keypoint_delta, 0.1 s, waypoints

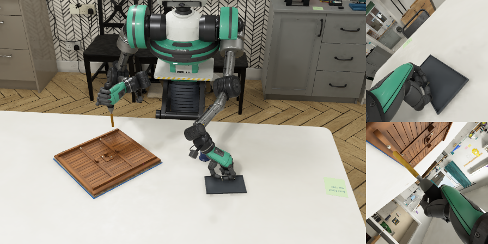R -376 835 1522, -99 2 10, -10 24 -97, 0, tips 36 65 102, 20 38 69, 5 36 70, -9 29 68, -21 28 68. L 147 1028 1219, 5 100 -1, -96 5 26, 3, tips 17 -34 106, 19 -60 108, 7 -44 74, -10 -41 66, -22 -39 59. Base. Camera 1027, 0 53 85, 100 0 0

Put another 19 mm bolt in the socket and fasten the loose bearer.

R500500500501501499501501499t498507496i501507484m500508482r498513483l498513478 L500503500505500499496500501t501498500i500503500m500500499r500500499l500500500 B500500500
